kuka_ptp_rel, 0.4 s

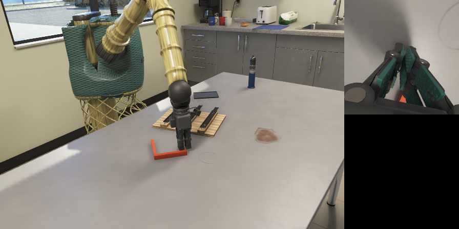R joints 135 27 -44 94 27 -39 89, 551 -780 789, 3 2 -100, 36 -93 0, 6. Torso joints 522. Base. Camera 678 -1735 1374, -16 89 -42, 99 15 -6

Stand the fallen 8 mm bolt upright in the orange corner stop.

PTP_REL {A1 5.80, A2 -0.61, A3 -0.21, A4 3.45, A5 -2.64, A6 -0.51, A7 -6.21}
GRIP(0.0)
